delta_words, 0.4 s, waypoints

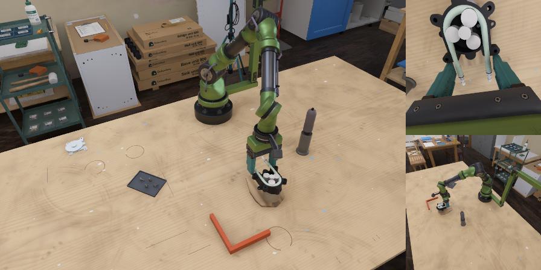R 158 693 653, 0 100 0, -92 0 -38, 68. Camera 783, -3 65 76, 100 4 0

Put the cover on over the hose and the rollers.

R up 46 tipaway 0
